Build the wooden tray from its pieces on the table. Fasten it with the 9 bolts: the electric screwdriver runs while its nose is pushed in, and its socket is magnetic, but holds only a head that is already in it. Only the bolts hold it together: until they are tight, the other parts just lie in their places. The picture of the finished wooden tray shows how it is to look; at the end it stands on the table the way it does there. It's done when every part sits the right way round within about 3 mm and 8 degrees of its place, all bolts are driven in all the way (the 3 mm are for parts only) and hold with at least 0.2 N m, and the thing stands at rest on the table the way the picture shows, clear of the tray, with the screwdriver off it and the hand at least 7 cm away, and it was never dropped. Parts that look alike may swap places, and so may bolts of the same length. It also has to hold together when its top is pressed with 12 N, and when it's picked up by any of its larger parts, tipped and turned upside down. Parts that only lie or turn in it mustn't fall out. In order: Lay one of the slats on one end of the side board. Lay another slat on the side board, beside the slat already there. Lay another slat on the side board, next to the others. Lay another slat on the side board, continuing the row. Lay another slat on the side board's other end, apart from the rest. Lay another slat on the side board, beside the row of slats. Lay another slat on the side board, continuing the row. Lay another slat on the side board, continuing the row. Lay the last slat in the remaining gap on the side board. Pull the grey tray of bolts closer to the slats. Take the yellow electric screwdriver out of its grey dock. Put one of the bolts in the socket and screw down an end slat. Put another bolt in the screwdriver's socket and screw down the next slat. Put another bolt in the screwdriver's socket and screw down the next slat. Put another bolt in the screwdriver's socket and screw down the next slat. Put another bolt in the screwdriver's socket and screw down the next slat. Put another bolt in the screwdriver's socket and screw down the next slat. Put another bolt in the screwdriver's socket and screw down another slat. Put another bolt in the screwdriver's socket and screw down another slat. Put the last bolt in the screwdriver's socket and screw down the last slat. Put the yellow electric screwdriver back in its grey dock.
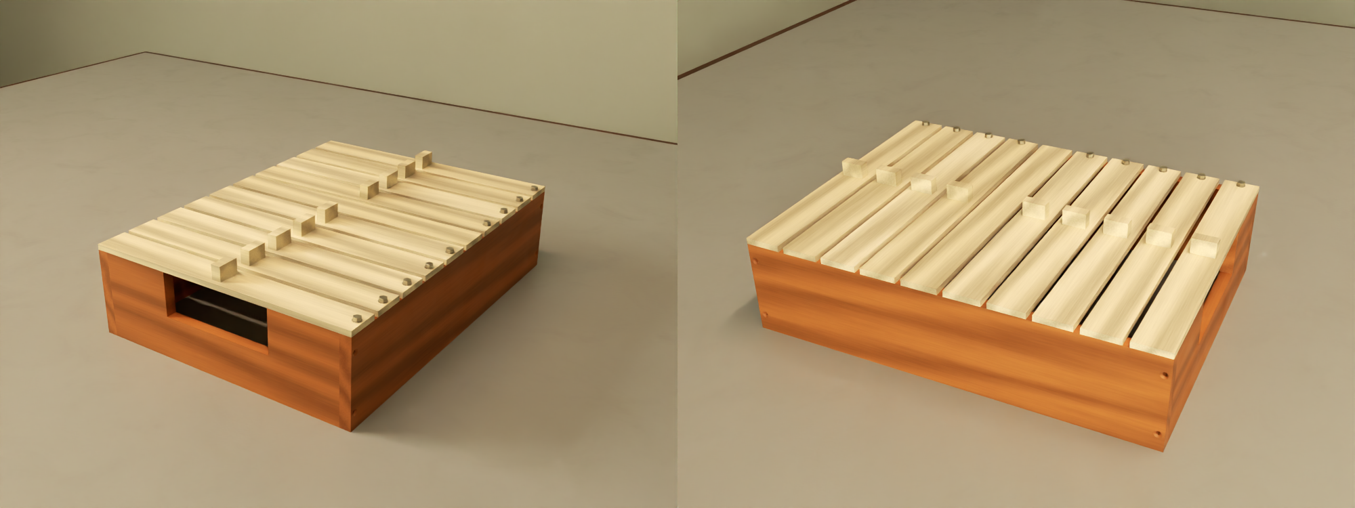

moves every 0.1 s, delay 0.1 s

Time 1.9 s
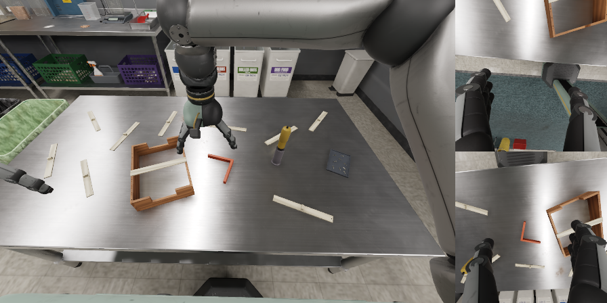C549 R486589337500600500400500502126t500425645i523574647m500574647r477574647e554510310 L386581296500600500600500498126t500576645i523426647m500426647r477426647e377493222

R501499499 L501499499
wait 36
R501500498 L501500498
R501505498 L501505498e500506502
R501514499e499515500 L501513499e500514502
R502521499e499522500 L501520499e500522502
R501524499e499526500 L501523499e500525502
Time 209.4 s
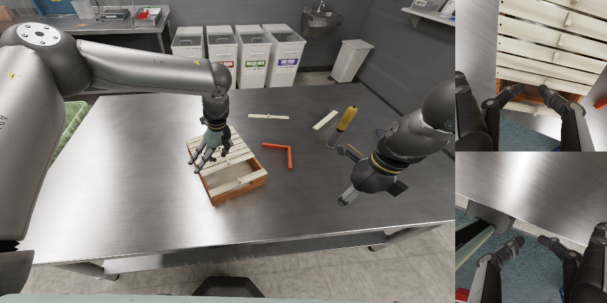C549 R583611307500600500583500556021t500480645i523601630m500519646r477602629e637524261 L491626356500600500583500556021t500520645i523397629m500481647r477397629e434526318

B497459575
B498458577
B498456579
B498456579
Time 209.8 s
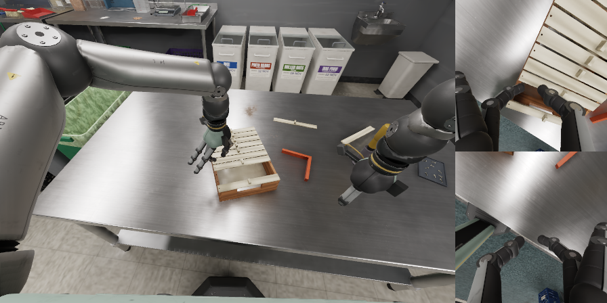C549 R583611307500600500583500556021t500480645i523601630m500519646r477602629e637524261 L491626356500600500583500556021t500520645i523397629m500481647r477397629e434526318

B497458576
B497460572
B498464565
B498467560
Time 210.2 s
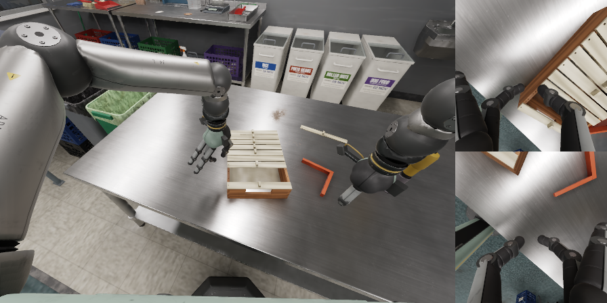C549 R582611307500600500583500556021t500480645i523601630m500519646r477602629e636523261 L491626356500600500583500556021t500520645i523397629m500481647r477397629e433526318

B498472550
B498478540
B498484530
B499490519
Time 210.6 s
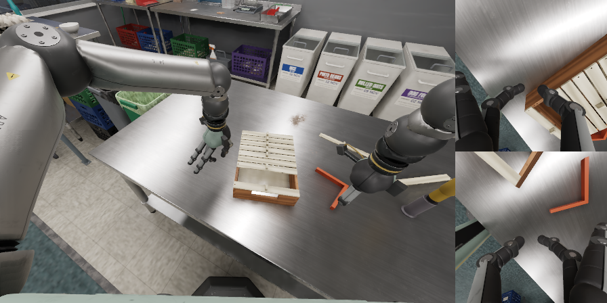C549 R582611307500600500583500556021t500480645i523601630m500519646r477602629e636523261 L491626356500600500583500556021t500520645i523397629m500481647r477397629e432526318

hold
L499499499
hold
hold
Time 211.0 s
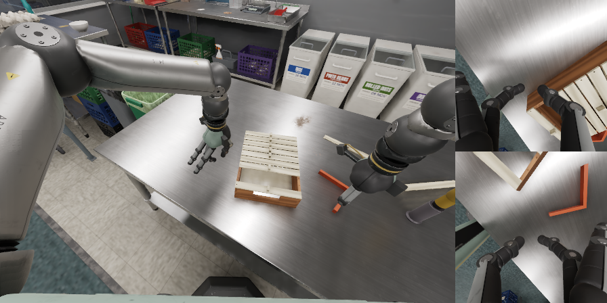C549 R582611307500600500583500556021t500480645i523601630m500519646r477602629e637523261 L491626356500600500583500556021t500520645i523397629m500481647r477397629e433526318

hold
hold
hold
hold
hold
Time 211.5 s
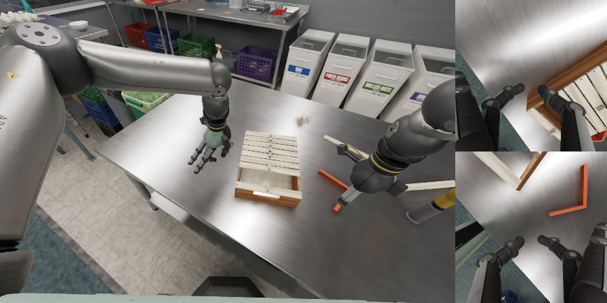C549 R583611307500600500583500556021t500480645i523601630m500519646r477602629e637524261 L491626356500600500583500556021t500520645i523397629m500481647r477397629e433526318

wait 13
R500499500
R502500503501501500500
R506502508502503499500
R512505517503506498500t500504499i500500499m500494498r500499501
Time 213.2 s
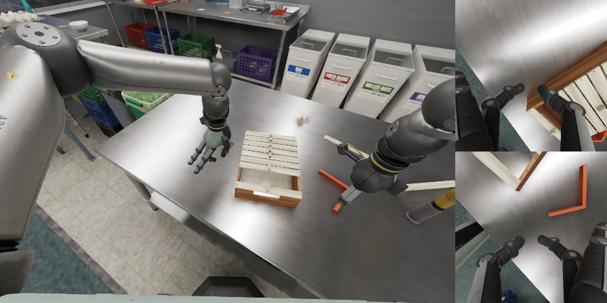C549 R583611308500600501584499555021t500480645i523601630m500519646r477602629e637524261 L491626356500600500583500556021t500520645i523397629m500481647r477397629e433526318

R517507525504509498500t500508497i500497502m500488496r500494505
R521510532505511498500t500511496i500494505m500483494
R524511537506512498500t500508498i500494505m500490497r500494505
R526511539507513498500t500508498i500495503m500491497r500494505e496501510
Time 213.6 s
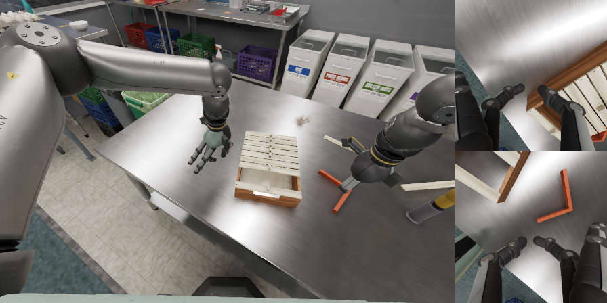C549 R592615320503600506590494542001t500487642i523594636m500506642r477598633e637526264 L491626356500600500583500556021t500520645i523397629m500481647r477397629e433526318

R527510539508513498500t500504500i500496503m500497500r500494505
R527509538508513498500t500495503i500511491m500510505r500507494
R527510538508513498500t500495503m500509505e498511513
R526510539508513499500t500496502e499517514
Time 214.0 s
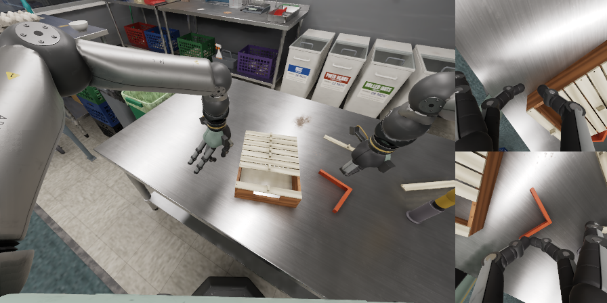C549 R604620338508599515597489523002t500488643i523596635m500508645r477596635e635528268 L491626356500600500583500556021t500520645i523397629m500481647r477397629e433526318

R526511539508513499500r500504496
R527511540508513499500r500503497e496516515
R527511541509513500500r500504497
R527512539509513500500r500503498
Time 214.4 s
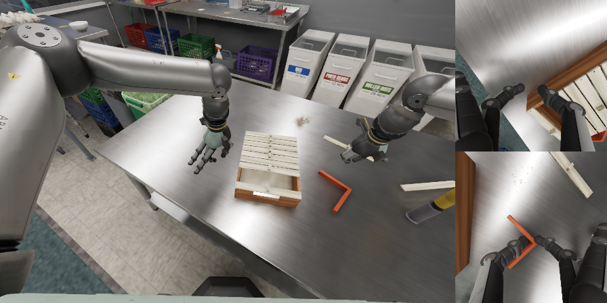C549 R616626355512596524599487503010t500486645i523603629m500513647r477599632e634535274 L491626355500600500583500556021t500520645i523397629m500481647r477397629e433526318

R527511539509513500500r500503497
R527512539509513500500r500501499
R526512540509512501500
R526511540510512501500r500503498
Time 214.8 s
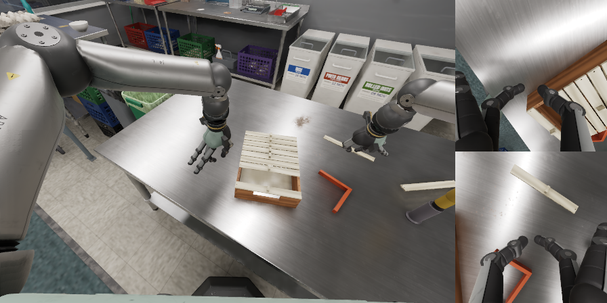C549 R628632373517593532598488482010t500485645i523603629m500513647r477601631e629539282 L491626355500600500583500556021t500520645i523397629m500481647r477397629e433526318

R526510539510512501500
R526510539510512502500r500501499
R524510538509511502500
R521509535508509502500
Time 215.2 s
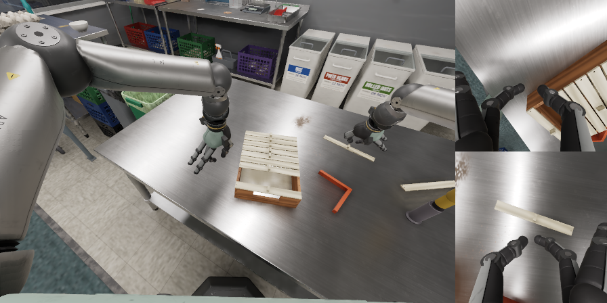C549 R640637390521589540593494464010t500485645i523603629m500513647r477603629e622546292 L491626355500600500583500556021t500520645i523397629m500481647r477397629e433526318

R516506527507508501500
R511502517506506501500
R505500509
R502499503
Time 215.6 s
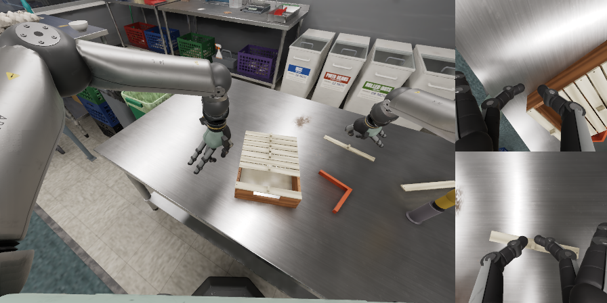C549 R647640400523586545589500454010t500485645i523603629m500513647r477603629e616552298 L491626355500600500583500556021t500520645i523397629m500481647r477397629e433526317

R499498500
hold
hold
hold
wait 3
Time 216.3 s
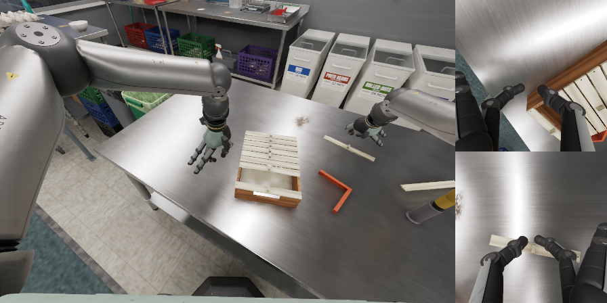C549 R648640401523586546589500455010t500485645i523603629m500513647r477603629e616552298 L491626355500600500583500556021t500520645i523397629m500481647r477397629e433526317

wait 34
R499500499t500501500m500499499
R500506499t500503499i500499500m500494498r500499501
R501514500500501500500t500506498i500497503m500489496r500496504
R502523500t500509496i500494505m500485493r500494505
R501527501501501500500t500511496i500494505m500485493r500493506
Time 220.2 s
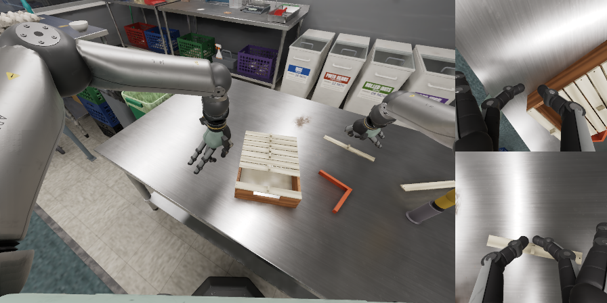C549 R648644402524586545589500454000t500489644i523601631m500506644r477601631e613557301 L491626355500600500583500556021t500520645i523397629m500481647r477397629e433526318

R500522498t500509496i500494505m500488494r500492506
R497513494i500494505m500489495r500495504
R495505489t500497502i500507494m500507503r500508493
R493501484i500506495r500511491
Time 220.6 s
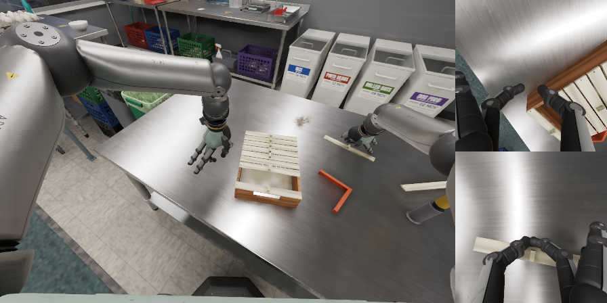C549 R648653401524586546588500453000t500491643i523594636m500504643r477592638e613560299 L491626355500600500583500556021t500520645i523397629m500481647r477397629e433526317

R489498478m500506503
R486497473i500503497
R484498470
R482498468i500502498
